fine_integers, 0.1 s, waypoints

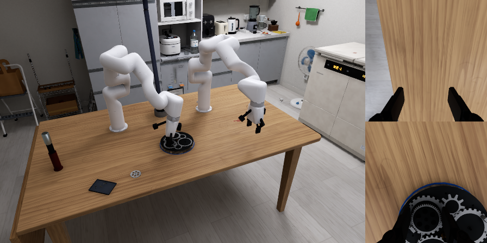R 419 -79 60, -6 -21 -98, -95 30 0, 56. L 583 400 120, 0 0 -100, -100 0 0, 77. Camera 1560 -420 902, -80 30 -52, 37 93 -3
41929,-7922,5952,17506,-23876,1984,5635,58275,39995,11962,-22198,22206,-25,7697

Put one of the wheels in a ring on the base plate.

41927,-7924,5905,17517,-23902,1920,5179,58275,39983,11963,-22235,22279,-80,7697
